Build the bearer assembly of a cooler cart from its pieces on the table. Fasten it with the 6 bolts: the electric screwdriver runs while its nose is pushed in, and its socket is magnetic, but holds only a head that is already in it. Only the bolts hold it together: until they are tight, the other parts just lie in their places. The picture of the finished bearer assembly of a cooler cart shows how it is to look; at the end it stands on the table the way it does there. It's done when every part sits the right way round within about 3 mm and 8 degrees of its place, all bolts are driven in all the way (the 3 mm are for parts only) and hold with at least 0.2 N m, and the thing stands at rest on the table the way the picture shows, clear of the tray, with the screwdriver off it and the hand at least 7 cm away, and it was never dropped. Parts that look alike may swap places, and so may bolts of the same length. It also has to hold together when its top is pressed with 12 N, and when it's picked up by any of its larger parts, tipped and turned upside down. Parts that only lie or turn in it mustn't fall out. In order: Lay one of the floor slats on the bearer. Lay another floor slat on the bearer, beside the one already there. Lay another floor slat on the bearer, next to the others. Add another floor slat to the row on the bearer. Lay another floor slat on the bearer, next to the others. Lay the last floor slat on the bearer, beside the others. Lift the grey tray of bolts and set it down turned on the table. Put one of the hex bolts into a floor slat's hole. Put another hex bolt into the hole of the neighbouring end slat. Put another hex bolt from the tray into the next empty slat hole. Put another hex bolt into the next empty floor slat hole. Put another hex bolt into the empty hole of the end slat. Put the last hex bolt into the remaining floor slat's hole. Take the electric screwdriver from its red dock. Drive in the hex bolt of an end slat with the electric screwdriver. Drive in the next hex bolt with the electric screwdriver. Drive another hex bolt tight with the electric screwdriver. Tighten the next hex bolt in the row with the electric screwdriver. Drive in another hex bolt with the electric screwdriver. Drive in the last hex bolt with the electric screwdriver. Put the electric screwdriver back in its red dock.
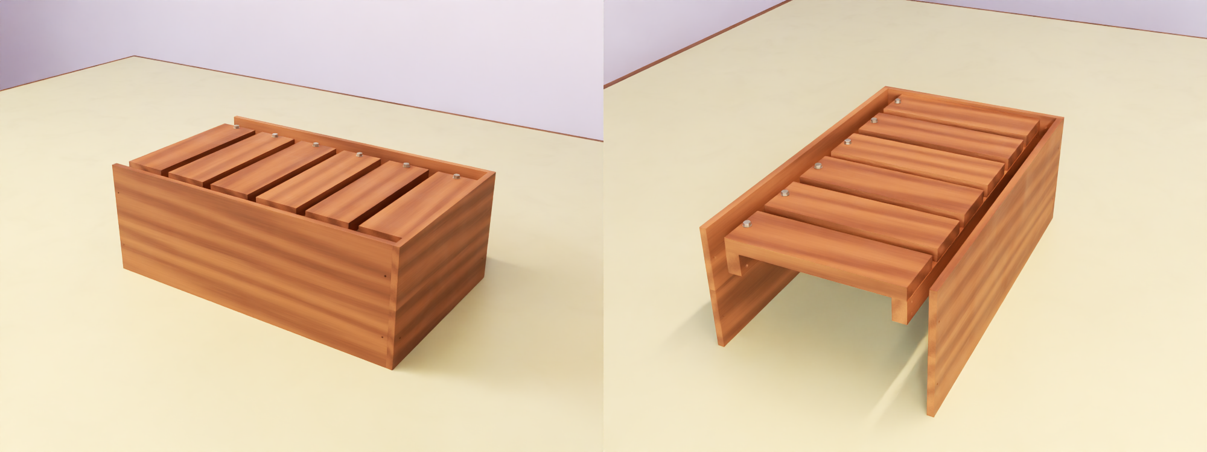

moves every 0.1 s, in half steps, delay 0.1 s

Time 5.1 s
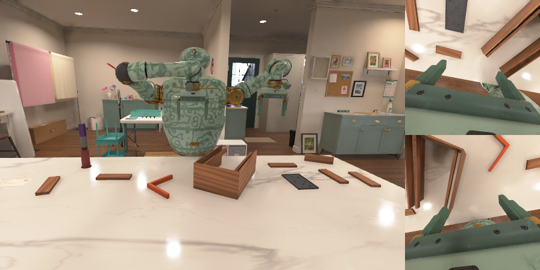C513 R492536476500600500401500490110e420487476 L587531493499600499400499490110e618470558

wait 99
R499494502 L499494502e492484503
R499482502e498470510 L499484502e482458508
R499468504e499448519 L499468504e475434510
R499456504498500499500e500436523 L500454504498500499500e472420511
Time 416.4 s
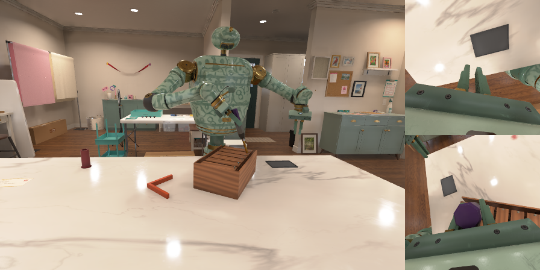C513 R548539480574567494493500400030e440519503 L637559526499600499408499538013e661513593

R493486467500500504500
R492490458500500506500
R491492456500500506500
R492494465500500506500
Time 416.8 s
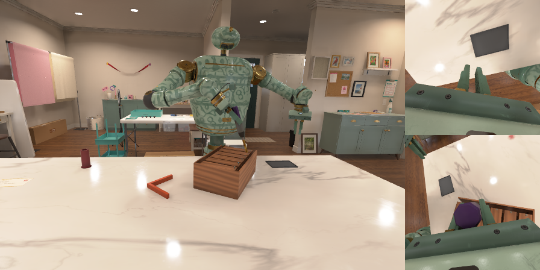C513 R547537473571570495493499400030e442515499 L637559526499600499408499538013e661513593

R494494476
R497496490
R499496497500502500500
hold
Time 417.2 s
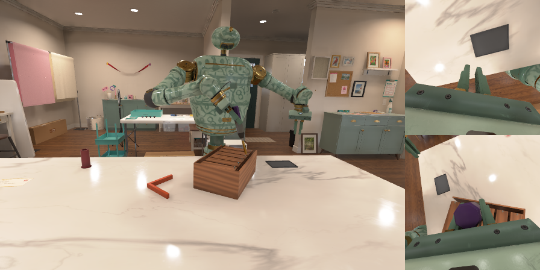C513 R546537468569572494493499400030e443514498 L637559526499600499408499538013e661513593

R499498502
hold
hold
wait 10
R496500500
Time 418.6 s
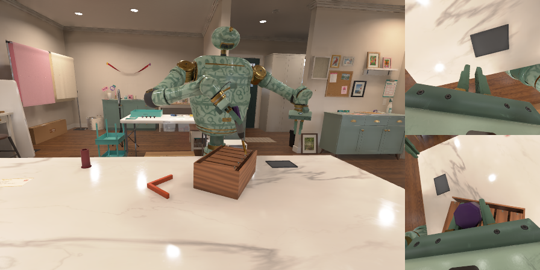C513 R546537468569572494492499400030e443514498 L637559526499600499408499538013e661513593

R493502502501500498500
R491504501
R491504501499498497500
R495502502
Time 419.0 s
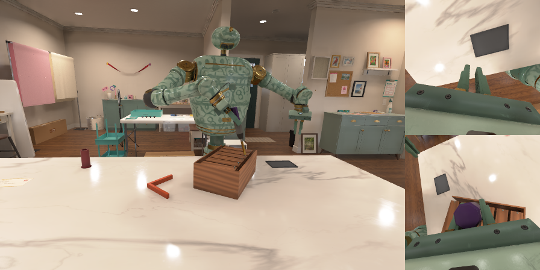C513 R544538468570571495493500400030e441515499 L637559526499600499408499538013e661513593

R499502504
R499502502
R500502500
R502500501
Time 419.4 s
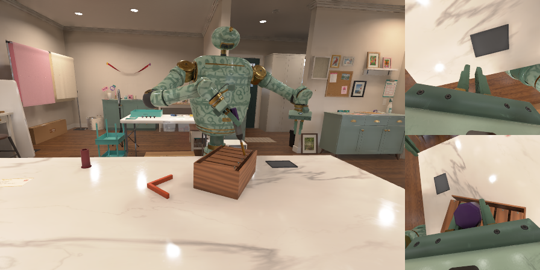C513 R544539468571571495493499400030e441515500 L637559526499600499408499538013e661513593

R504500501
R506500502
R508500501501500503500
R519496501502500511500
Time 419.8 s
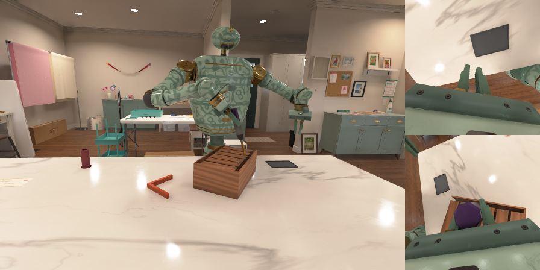C513 R545539468570571494493499400030e442515499 L637559526499600499408499538013e661513593

R530494501502500522500
R535496498503500527500
R535498498503500527500
R532500500503500527500
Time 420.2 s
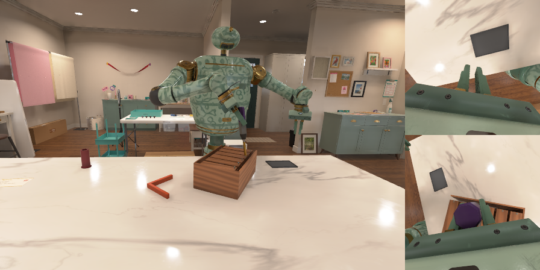C513 R552538468556583495493499400030e455510491 L637559526499600499408499538013e661513593

R528504500503500525500
R517502500501500515500
R506502500
hold
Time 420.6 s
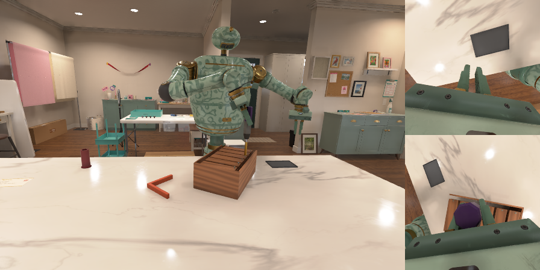C513 R556538468545589496493499400030e463505487 L637559526499600499408499538013e661513593

hold
hold
hold
hold
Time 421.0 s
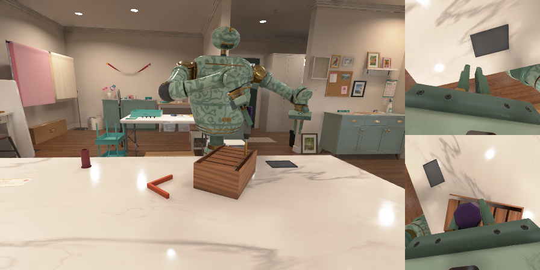C513 R556538468545589496493499400030e463505487 L637559526499600499408499538013e661513593

R497504501
hold
R500506500
R500506500
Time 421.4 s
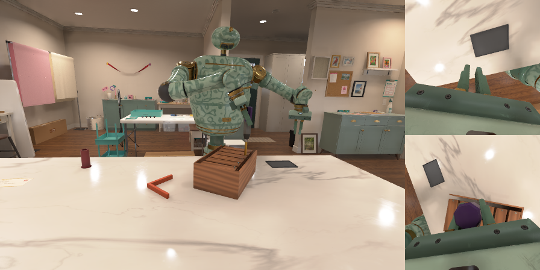C513 R556538468545589496493499400030e463506487 L637559526499600499408499538013e661513593

R500506500
hold
R498506499
hold
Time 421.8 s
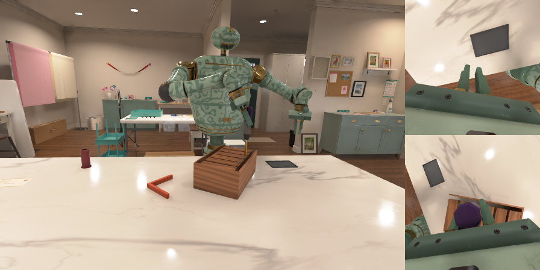C513 R556538468545589496493499400030e463506487 L637559526499600499408499538013e661513593

R500506500e503512503
hold
hold
hold
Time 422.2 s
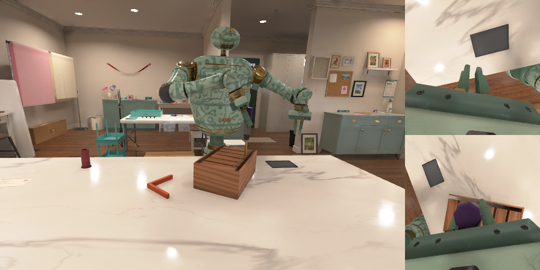C513 R556539468545589496493499400030e464507487 L637559526499600499408499538013e661513593

hold
hold
hold
hold
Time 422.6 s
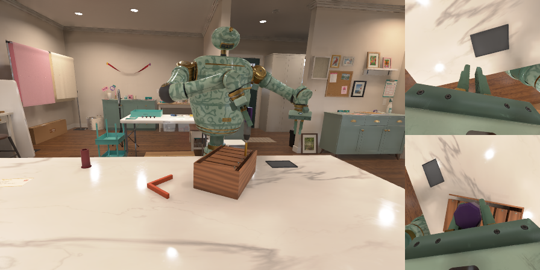C513 R556539468545589496493499400030e464507487 L637559526499600499408499538013e661513593

hold
R498504499
R500508500
hold
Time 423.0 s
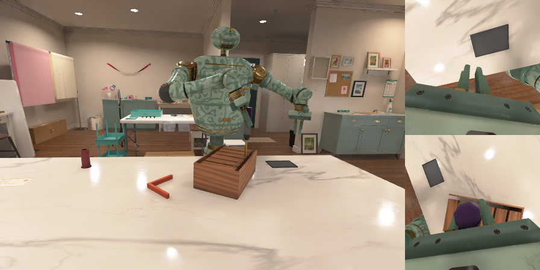C513 R556539467545589496493499400030e464507487 L637559526499600499408499538013e661513593

R499508502
hold
hold
hold
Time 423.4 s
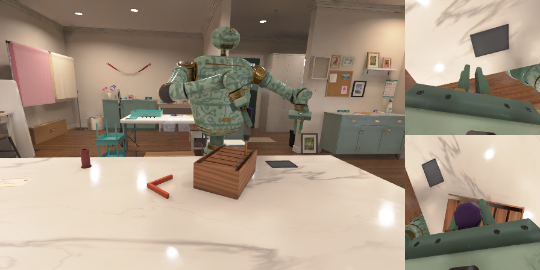C513 R556539468545589496493499400030e463507488 L637559526499600499408499538013e661513593

hold
R498508499
hold
hold
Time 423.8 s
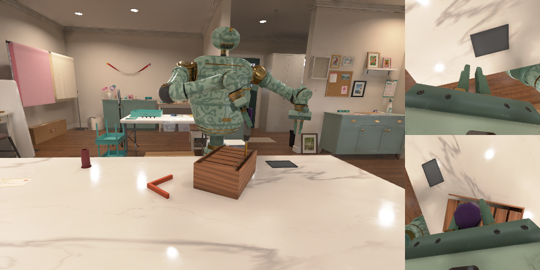C513 R556540468545589496493499400030e463508488 L637559526499600499408499538013e661513593

hold
hold
hold
R500508500
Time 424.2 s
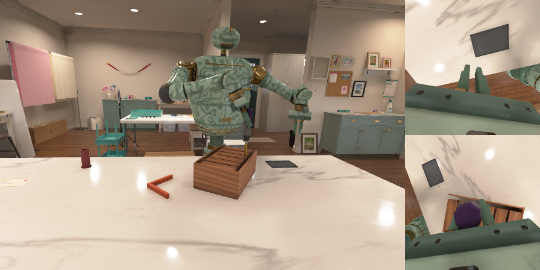C513 R556540468545589496493499400030e463508488 L637559526499600499408499538013e661513593

hold
hold
hold
hold
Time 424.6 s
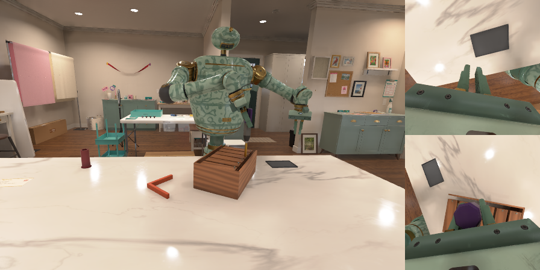C513 R556540467545589496493499400030e463508488 L637559526499600499408499538013e661513593

R499508502
hold
hold
R498508499
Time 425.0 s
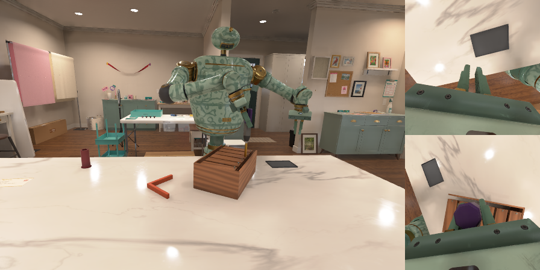C513 R556540468545589496493499400030e463508488 L637559526499600499408499538013e661513593

hold
hold
hold
R500508500
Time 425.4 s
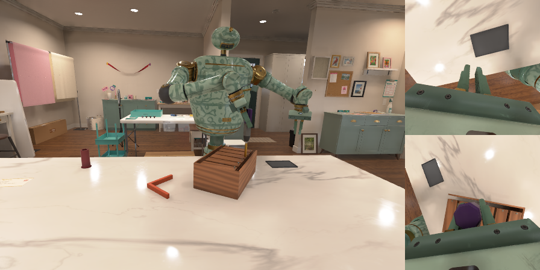C513 R556540468545589496493499400030e463508488 L637559526499600499408499538013e661513593

hold
hold
hold
R497508501
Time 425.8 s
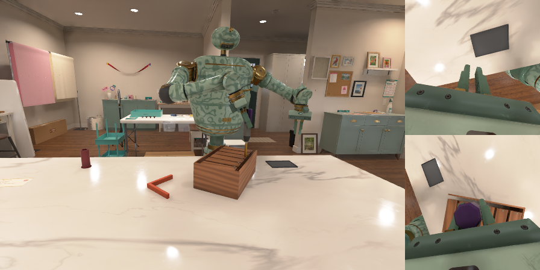C513 R556541467545589496493499400030e463508488 L637559526499600499408499538013e661513593

hold
R500508500
R500508500502500501500
hold
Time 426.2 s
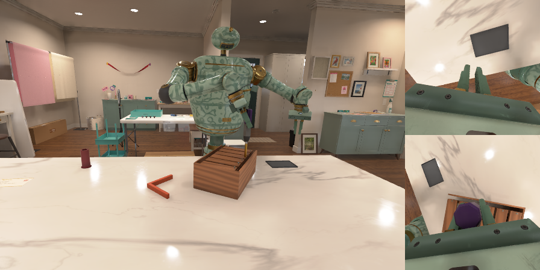C513 R556541467545589496493499400030e463508488 L637559526499600499408499538013e661513593

hold
hold
hold
R500508500
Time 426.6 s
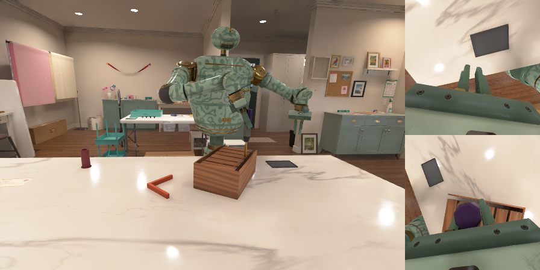C513 R556541467545589496494499400030e463508488 L637559526499600499408499538013e661513593

R500506500
hold
hold
hold
R500500500
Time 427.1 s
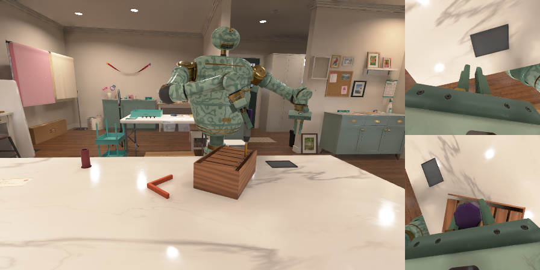C513 R556541467545589496493499400030e463508488 L637559526499600499408499538013e661513593

R496496500501500498500
R487498501500500489500
R478500502498500482500
R473500503499500480500
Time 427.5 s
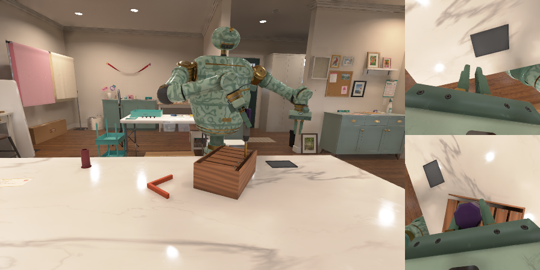C513 R554540468551586495493499400030e458510490 L637559526499600499408499538013e661513593

R472502500499500480500
R474504501499500480500
R473504503499500480500
R473506503499500480500
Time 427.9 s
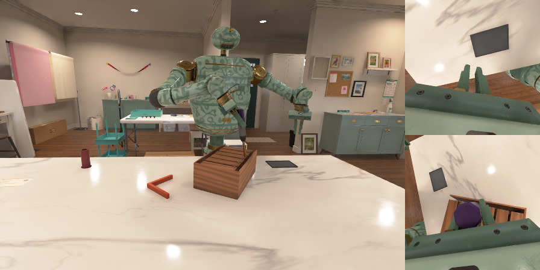C513 R548540468564576495493499400030e448515496 L637559526498600499408499538013e661513593

R471506502499500480500
R473508503500500483500
R478506502499500485500
R487502501500500494500
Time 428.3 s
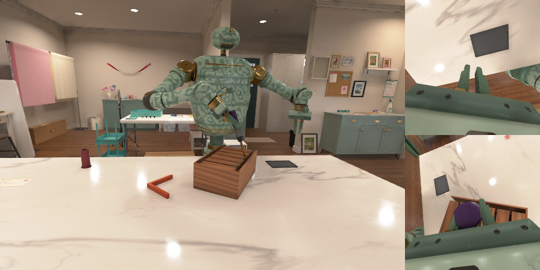C513 R543541468576565494493499400030e438519504 L637559526499600499408499538013e661513593

R496496500
R497492501
R497488501
R497484497
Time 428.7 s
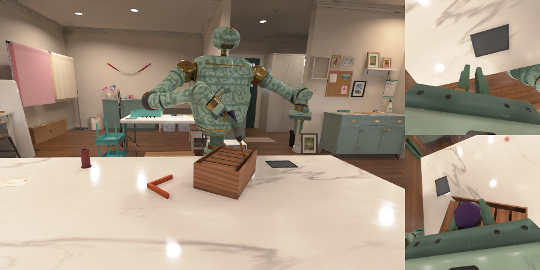C513 R542540468575566494493500400030e438518503 L637559526499600499408499538013e661513593

R497482490500500500500
R494484476499500502500
R492488465500500504500
R491490456500500506500
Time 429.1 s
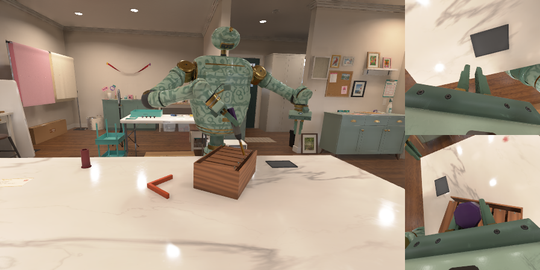C513 R541538464573568495493500400030e439515501 L637559526499600499408499538013e661513593

R492492458500500506500
R493492467500502504500
R495494479499502504500
hold
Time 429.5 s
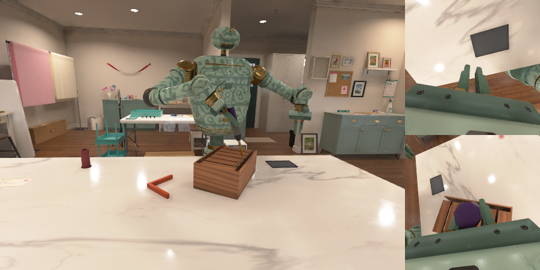C513 R540537456571571495493500400030e442513498 L637559526499600499408499538013e661513593

hold
hold
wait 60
R496500500501500498500
R493502502
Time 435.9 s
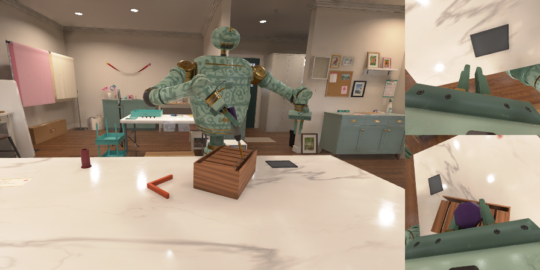C513 R540537456571571494492499400030e442513498 L637559526499600499408499538013e661513593

R490504503499500497500
R492502503
R495502502
R497502501
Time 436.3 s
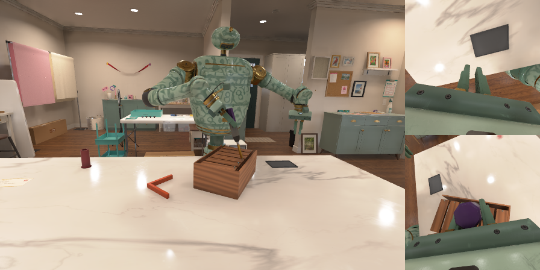C513 R538538456571570494492499400030e441514499 L637559526499600499408499538013e661513593

R500504500
hold
R501500503
R504500501
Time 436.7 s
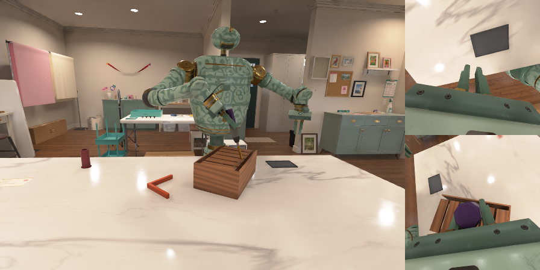C513 R539539456571570494492499400030e441514499 L637559526499600499408499538013e661513593

R506500500
R511498500500500504500
R522496500502500516500
R532494500502500522500
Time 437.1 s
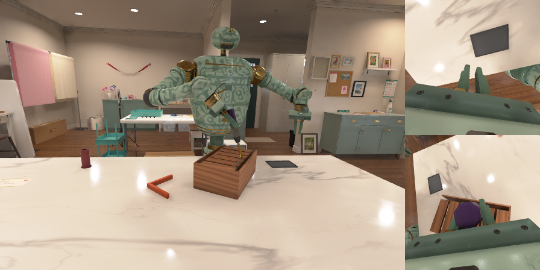C513 R541538456568573495493499400030e444513496 L637559526499600499408499538013e661513593

R535496498503500527500
R533496498503500527500
R533500498503500527500
R528500500500500522500
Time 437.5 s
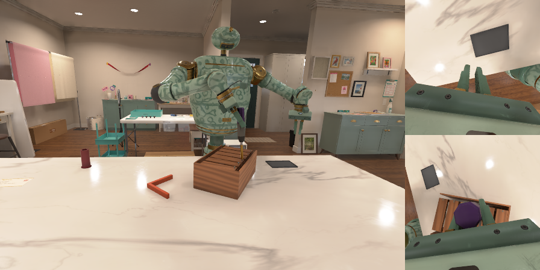C513 R549538455549587496493500400030e457506488 L637559526499600500408499538013e661513593

R515498501500500511500
R502498501
hold
hold
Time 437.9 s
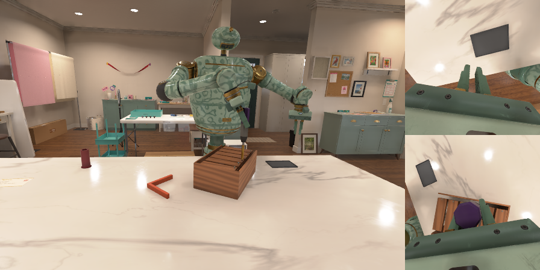C513 R550538455547588496493499400030e460505487 L637559526499600499408499538013e661513593

hold
hold
hold
R499500502
R499502502
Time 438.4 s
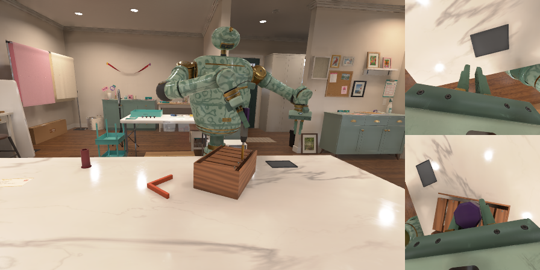C513 R550538455547588496493499400030e460505487 L637559526499600499408499538013e661513593

R499506502
R499508502
R500508500
R500508500
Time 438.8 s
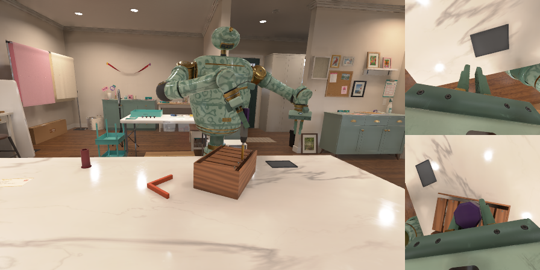C513 R550539455547588496493499400030e460505487 L637559526499600499408499538013e661513593

R499508502
hold
hold
R500506500
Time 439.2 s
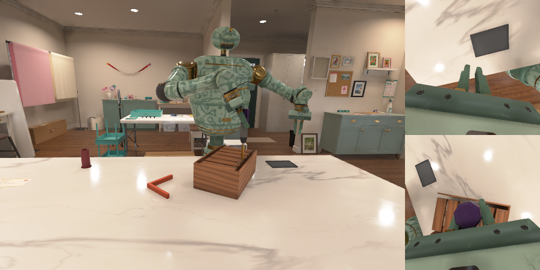C513 R550539456547588495493499400030e460506487 L637559526499600499408499538013e661513593

hold
hold
R500508500
hold
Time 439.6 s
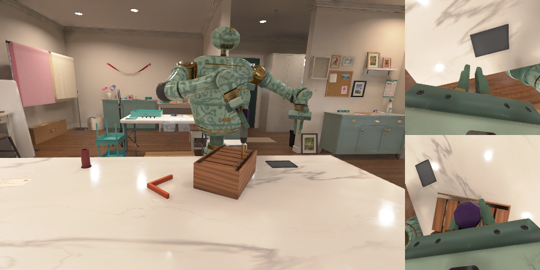C513 R550539455547588496493499400030e460506487 L637559526499600499408499538013e661513593

hold
R499506502
hold
R499508502
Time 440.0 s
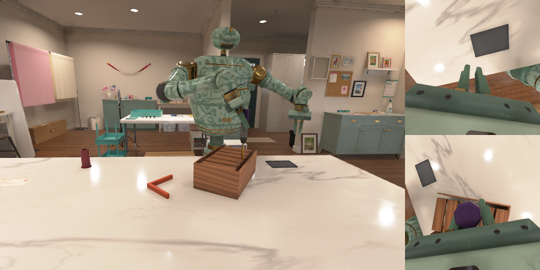C513 R550539455547588496493499400030e460506487 L637559526499600499408499538013e661513593

hold
hold
hold
R500508500
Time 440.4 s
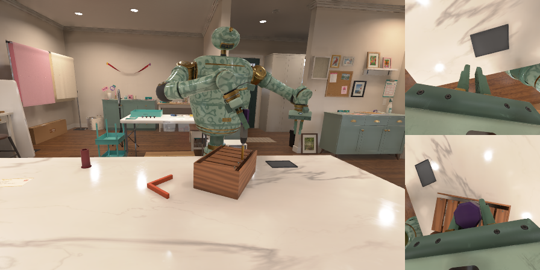C513 R550540456547588496493499400030e460506487 L637559526499600499408499538013e661513593

hold
hold
hold
hold
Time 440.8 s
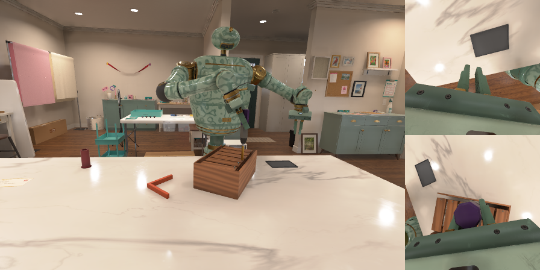C513 R550540455547588496493499400030e460506488 L637559526499600499408499538013e661513593

hold
R499508502
hold
hold
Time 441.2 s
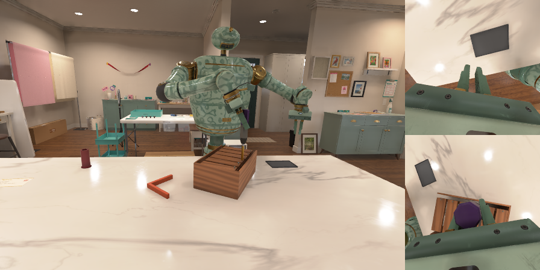C513 R550540456547588495493499400030e460506488 L637559526499600499408499538013e661513593

R500508500
hold
R500508500
hold
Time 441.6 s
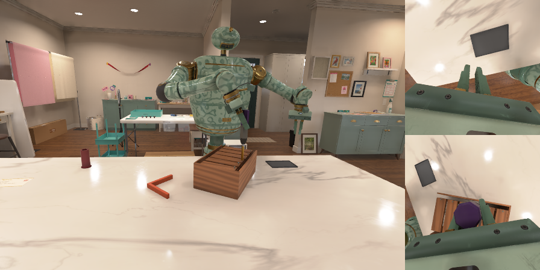C513 R550540455547588496493499400030e460506488 L637559526499600499408499538013e661513593

R500508500
hold
R499508502
R499510502
